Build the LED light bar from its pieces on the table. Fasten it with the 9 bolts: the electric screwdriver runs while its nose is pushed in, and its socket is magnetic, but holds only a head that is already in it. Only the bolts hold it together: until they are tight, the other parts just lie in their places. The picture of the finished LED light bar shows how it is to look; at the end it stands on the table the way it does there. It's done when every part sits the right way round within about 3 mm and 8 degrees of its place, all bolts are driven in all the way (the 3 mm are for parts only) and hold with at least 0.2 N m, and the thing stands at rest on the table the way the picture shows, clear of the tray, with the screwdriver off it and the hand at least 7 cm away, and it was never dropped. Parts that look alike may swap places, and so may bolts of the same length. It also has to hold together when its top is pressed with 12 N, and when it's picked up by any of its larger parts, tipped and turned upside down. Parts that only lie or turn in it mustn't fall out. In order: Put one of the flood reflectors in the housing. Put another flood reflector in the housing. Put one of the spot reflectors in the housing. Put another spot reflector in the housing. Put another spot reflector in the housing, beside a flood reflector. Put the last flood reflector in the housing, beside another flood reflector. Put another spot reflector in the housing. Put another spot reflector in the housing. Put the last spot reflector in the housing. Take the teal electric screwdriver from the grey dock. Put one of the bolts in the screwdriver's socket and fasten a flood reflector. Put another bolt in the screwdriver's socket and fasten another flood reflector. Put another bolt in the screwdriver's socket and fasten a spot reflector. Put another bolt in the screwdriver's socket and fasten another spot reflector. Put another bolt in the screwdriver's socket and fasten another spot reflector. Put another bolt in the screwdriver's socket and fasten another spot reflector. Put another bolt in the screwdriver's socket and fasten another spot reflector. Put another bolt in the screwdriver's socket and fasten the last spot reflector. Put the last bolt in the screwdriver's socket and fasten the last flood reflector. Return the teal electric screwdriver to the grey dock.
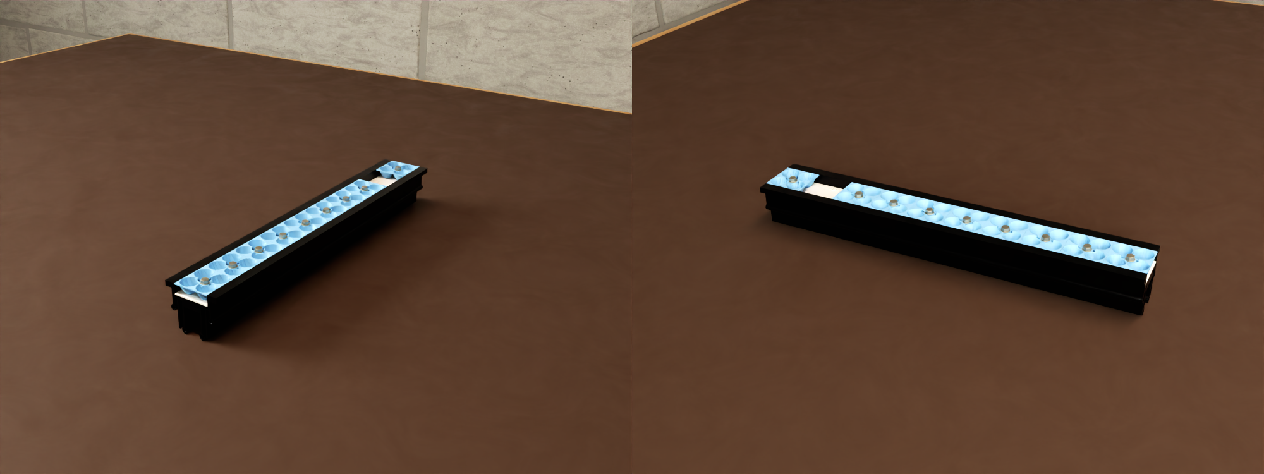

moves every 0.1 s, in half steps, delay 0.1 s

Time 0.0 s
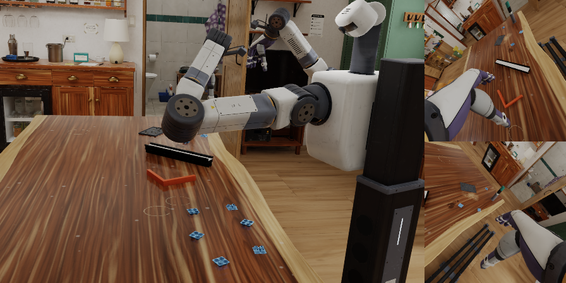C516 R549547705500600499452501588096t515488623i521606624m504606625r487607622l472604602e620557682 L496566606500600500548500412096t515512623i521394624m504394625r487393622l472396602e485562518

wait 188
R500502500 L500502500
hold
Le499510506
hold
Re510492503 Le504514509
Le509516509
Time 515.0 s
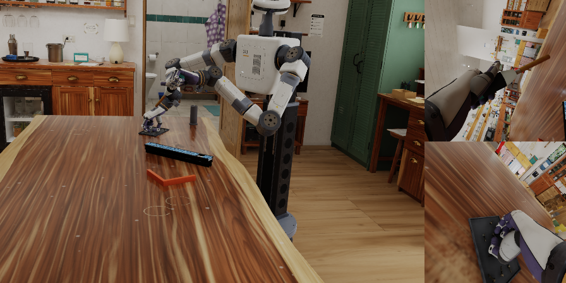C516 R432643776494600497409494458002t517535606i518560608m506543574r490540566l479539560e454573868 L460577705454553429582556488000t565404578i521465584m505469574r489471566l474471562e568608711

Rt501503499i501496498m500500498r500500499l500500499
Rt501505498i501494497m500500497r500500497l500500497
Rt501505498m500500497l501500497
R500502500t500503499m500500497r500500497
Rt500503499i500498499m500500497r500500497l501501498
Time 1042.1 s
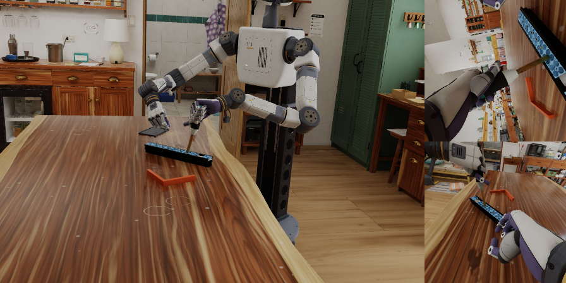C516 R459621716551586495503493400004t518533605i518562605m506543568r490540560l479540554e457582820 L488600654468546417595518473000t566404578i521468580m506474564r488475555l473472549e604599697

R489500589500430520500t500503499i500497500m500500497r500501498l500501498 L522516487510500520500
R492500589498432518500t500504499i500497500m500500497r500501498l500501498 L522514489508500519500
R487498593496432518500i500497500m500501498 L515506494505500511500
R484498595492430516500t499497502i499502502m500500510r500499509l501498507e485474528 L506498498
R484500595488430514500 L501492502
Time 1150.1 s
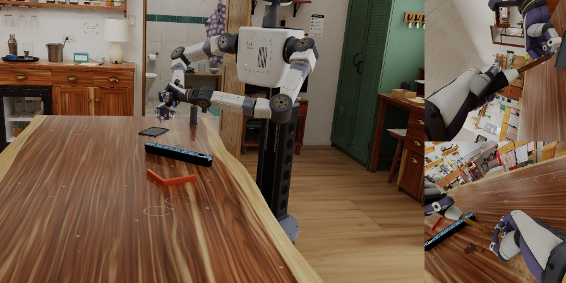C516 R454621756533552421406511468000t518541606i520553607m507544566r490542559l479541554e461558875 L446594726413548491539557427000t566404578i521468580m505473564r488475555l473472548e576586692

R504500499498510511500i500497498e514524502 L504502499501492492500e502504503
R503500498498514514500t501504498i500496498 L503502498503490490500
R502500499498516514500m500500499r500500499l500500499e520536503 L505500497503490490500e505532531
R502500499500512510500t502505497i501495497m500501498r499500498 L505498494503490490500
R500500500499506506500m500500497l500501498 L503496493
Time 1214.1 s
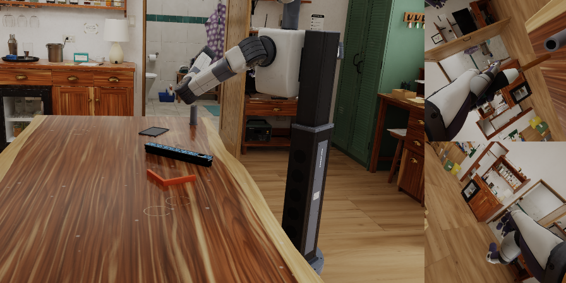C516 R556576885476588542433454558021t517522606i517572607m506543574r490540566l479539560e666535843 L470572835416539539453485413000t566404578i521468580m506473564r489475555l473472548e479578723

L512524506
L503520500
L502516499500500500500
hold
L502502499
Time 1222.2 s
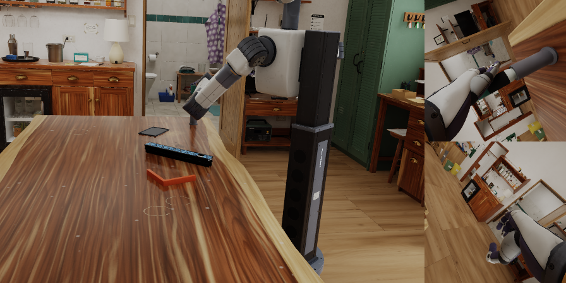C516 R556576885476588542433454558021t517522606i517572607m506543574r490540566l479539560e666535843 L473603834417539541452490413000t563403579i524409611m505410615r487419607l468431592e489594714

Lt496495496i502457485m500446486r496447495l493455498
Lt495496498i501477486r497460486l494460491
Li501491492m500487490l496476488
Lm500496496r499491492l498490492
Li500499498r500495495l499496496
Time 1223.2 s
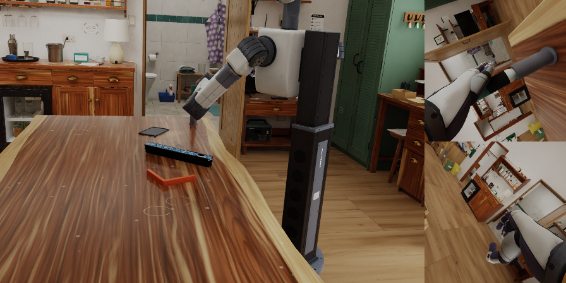C516 R556576885476588542433454558021t517522606i517572607m506543574r490540566l479539560e666535843 L473603834417539541452490413030t556397574i527356597m504346602r483355597l460378586e489594714

L530492504l500499499
L546492506
L560488509
L563486509
L561484510
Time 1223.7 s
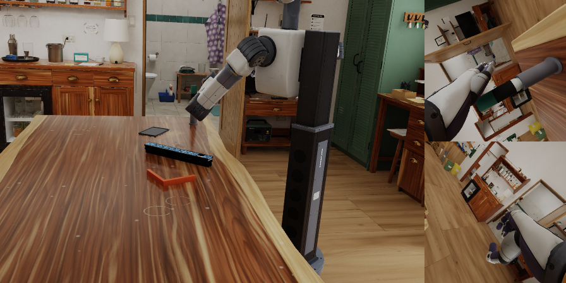C516 R556576885476588542433454558021t517522606i517572607m506543574r490540566l479539560e666535843 L481601835417539541452490413030t556396574i527357597m504346602r483355597l460377585e492595717

L559486510
L549488510
L532492507
L515494504
L504498502
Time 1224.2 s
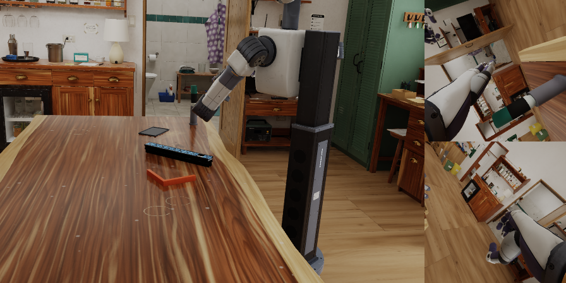C516 R556576885476588542433454558021t517522606i517572607m506543574r490540566l479539560e666535843 L495597837417539541452490413030t556396574i527357597m504346602r483355597l460377585e499597723

hold
hold
hold
hold
hold
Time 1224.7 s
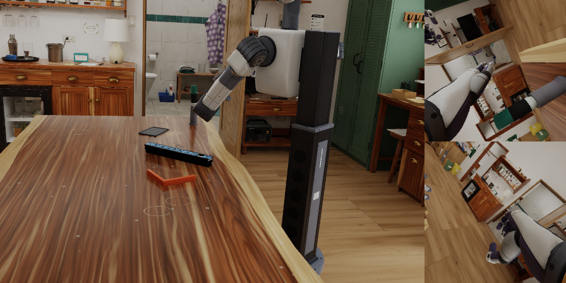C516 R556576885476588542433454558021t517522606i517572607m506543574r490540566l479539560e666535843 L495597838417539541452490413030t556396574i527357597m504346602r483355597l460377585e499597723

hold
hold
hold
hold
hold
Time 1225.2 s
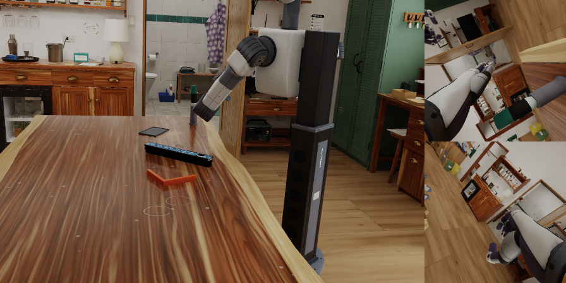C516 R556576885476588542433454558021t517522606i517572607m506543574r490540566l479539560e666535843 L495597838417539541452490413030t556396574i527357597m504346602r483355597l460377585e499597723

done
